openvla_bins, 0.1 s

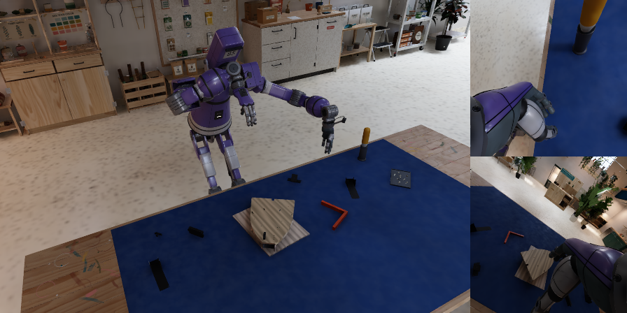R 59 -180 1542, 5 84 54, 43 48 -77, 96, tips 15 -12 123, 21 106 124, 4 106 125, -13 107 122. L 513 -32 1868, -22 97 -9, -33 -16 -93, 24, tips 14 -27 124, 24 -66 126, 7 -66 125, -10 -40 66. Base. Camera 1104, -5 -84 -54

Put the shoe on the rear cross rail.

128 128 128 128 128 128 255 128 128 128 128 128 128 128 128 128 128 128 128 128 128 128 128 128 128 63 128 128 128 128 128 128 128 128 128 128 128 128 128 116 128
